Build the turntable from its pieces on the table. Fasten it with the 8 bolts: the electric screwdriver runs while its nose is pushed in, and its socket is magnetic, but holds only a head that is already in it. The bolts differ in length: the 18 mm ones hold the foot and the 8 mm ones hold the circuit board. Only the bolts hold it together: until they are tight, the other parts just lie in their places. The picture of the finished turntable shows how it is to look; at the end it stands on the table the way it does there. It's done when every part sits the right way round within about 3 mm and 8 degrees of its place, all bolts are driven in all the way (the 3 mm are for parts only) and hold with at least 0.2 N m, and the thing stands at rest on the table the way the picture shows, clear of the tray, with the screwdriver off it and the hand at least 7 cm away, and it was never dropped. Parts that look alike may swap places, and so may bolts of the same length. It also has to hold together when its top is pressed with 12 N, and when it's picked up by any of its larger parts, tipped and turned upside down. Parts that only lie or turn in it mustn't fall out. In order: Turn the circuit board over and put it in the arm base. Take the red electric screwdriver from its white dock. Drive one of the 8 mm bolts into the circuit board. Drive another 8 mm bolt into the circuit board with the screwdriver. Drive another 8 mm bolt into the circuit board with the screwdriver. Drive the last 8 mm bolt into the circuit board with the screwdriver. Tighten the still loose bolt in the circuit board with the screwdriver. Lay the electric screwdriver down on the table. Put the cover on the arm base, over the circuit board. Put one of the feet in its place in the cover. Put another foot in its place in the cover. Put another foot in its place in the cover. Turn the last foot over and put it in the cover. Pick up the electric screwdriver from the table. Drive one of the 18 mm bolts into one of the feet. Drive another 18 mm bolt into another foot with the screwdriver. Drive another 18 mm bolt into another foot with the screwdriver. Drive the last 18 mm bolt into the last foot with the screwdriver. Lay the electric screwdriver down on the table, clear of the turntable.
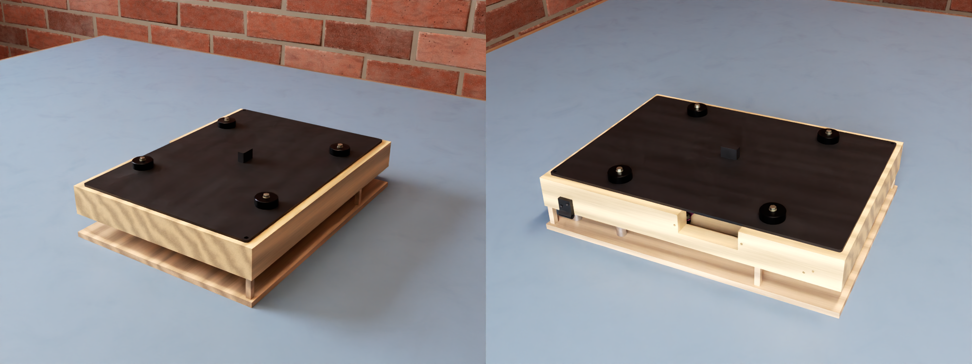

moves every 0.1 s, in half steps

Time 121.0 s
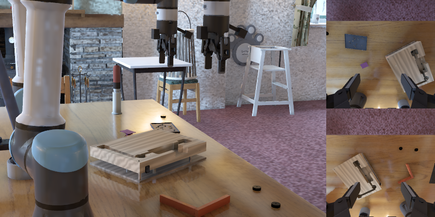C513 R533553597500600500531500405085 L498560684499600500531500405085

hold
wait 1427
L498502500500502500500
L494506504500506500500
L488514508500510500496
L482522510500518500500
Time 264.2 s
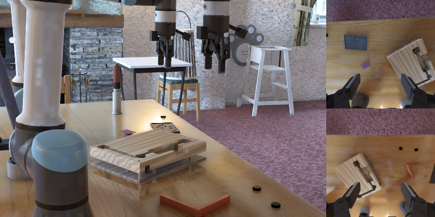C513 R533553597500600500531500405085 L497562685499600499527500404085

L474530514500524500492
L468536519500528500500
L464542521500532500495
L462544521500534500500
L462544521502536500495
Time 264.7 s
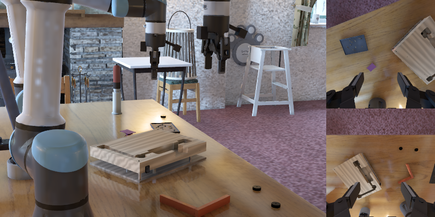C513 R533553597500600500531500405085 L487574690499600499496499400068

L462542521502536498500
L462542523500534500496
L462544523500534500500
L462544521502534500495
L462544521502536500500
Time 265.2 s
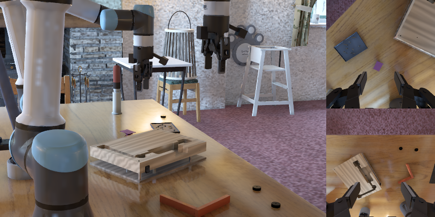C513 R533553597500600500531500405085 L476586696499600499463499407060

L462544523500536500495
L462544523500534500500
L462544521502534500495
L462544521502534500500
L464546521500532500500
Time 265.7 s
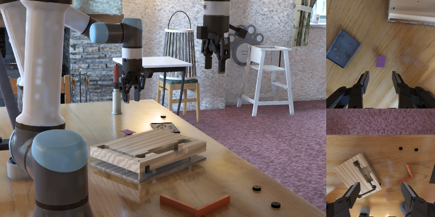C513 R533553597500600500531500405085 L466598702499600499434499425052

L472552515500524500500
L482552508502514500500
L492542504502506500500
L498526502502502500503
L500512500500500500503
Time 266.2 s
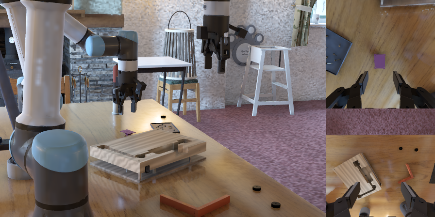C513 R533553597500600500531500405085 L462609704499600499427499432055

L500502500500500500495
hold
hold
hold
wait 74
L502506500
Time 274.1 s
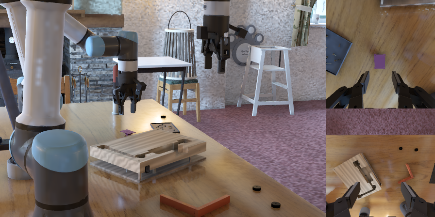C513 R533553597500600500531500405085 L462609704499600499427499432051

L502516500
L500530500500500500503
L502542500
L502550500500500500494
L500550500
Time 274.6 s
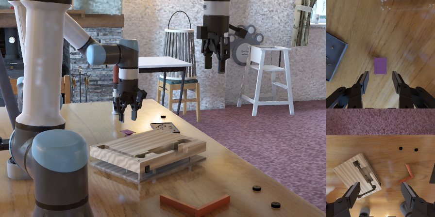C513 R533553597500600500531500405085 L463617704499600499427498432053

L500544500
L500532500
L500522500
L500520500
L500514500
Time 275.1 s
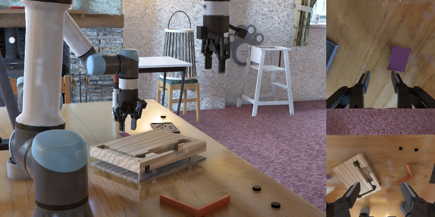C513 R533553597500600500531500405085 L463627704499600499427498432048

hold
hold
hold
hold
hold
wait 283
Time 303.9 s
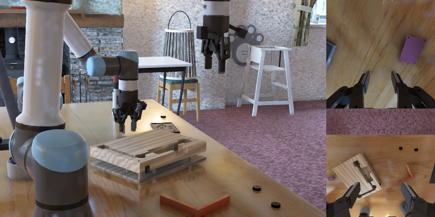C513 R533553597500600500531500405085 L463627704499600499427499432048

L500492500
L500480500
L498468496500502498500
L496460488498504498500
L494456474494506496500
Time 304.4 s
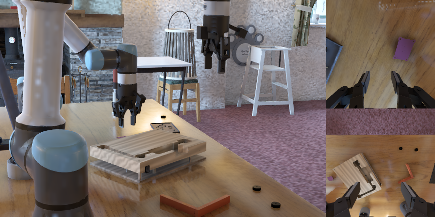C513 R533553597500600500531500405085 L462620702501600498426499433048

L493456460492510496504
L489456448490514494500
L487456440488516492500
L489466444490516492500
L491482454492514492500
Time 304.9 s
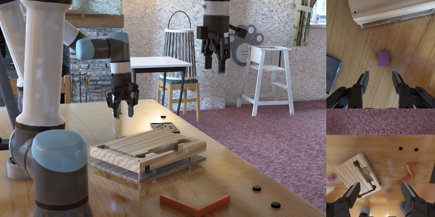C513 R533553597500600500531500405085 L460609688507599490417500443052

L493500472494508496500
L496514490
L500514498498502500503
hold
L500500500498500500497
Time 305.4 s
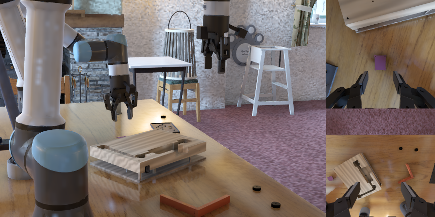C513 R533553597500600500531500405085 L459611686508599488416500446055

hold
hold
hold
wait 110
L500506500
L502516498500500500503
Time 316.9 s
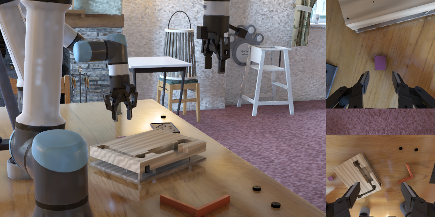C513 R533553597500600500531500405085 L459611686508599487416500446051

L504530496502500500503
L504542496502500500503
L504544496500500500495
L504542494
L504536494
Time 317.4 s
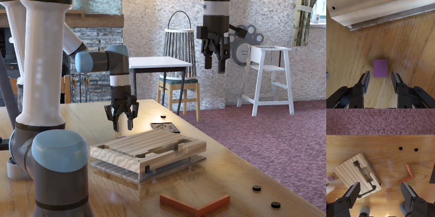C513 R533553597500600500531500405085 L460622684507599488416499446048

L502528498
L502520500
L502518498
L500510498
L500504500
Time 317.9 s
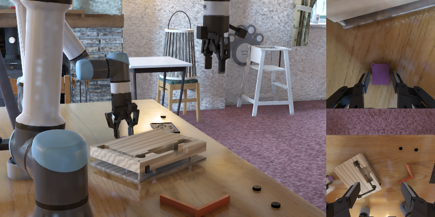C513 R533553597500600500531500405085 L460628684508599488416500446048

hold
L500500500
hold
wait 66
L500500500500500500460
R496502504504498498500 L500500500500500500460
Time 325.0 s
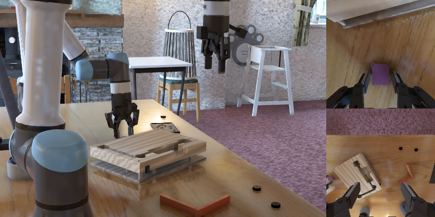C513 R533553597500600500531500405085 L460628684508599488416500446048

R490504510508494496494 L500498500500500500460
R482508516512490494500 L500488500500500500490
R478512522516486492488 L500474500500500500490
R471512527522482488500 L504462494494498502490
R467514531526480486493 L508456490486496506500
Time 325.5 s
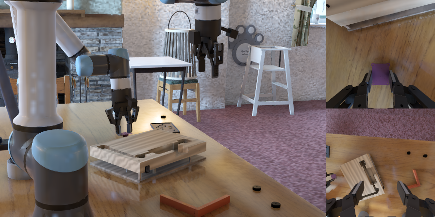C513 R528555602506599514542510410072 L461622683508599486416499445036

R465514531526480484500 L514462486480494510500
R465516533526480484494 L518470482474492512500
R465516533526480482500 L520474480472492515500
R465516531526482480492 L522474478468490517500
R465516531524482480500 L522474478468490517500
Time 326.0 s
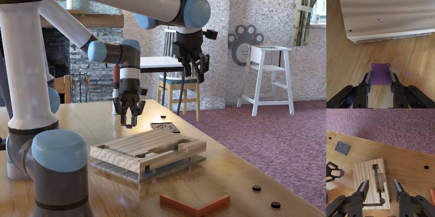C513 R519559610515592536559521422053 L465614679500594467421479442036

R465516533524482480493 L522474478468492517500
R465514533524482478500 L524474476468492517500
R465514531524482476493 L524476476468492519500
R465516531524482476500 L522474476468492521500
R465516533522484476493 L522474476468492521500
